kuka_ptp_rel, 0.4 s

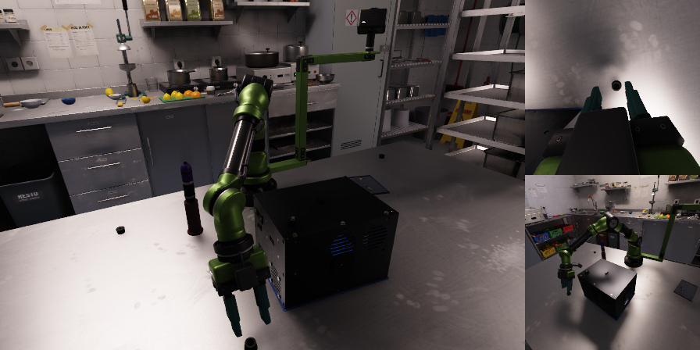R joints 16 47 -19 77 23 51 -63, 534 -242 66, 36 2 -93, -2 -100 -2, 44. Camera 886 -369 524, -83 38 -42, 43 90 -3

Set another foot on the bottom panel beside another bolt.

PTP_REL {A1 0.59, A2 0.79, A3 1.24, A4 1.17, A5 1.72, A6 -3.78, A7 -1.26}
